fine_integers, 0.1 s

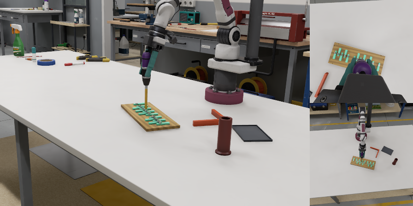R 439 -35 930, 33 -6 -94, -17 -98 0, 32. Camera 1346 1030 1213, -64 -71 -27, -75 66 2
43942,-3517,92985,30556,-2660,5274,3239

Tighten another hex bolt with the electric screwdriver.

43931,-3602,92986,30556,-2662,5272,2638
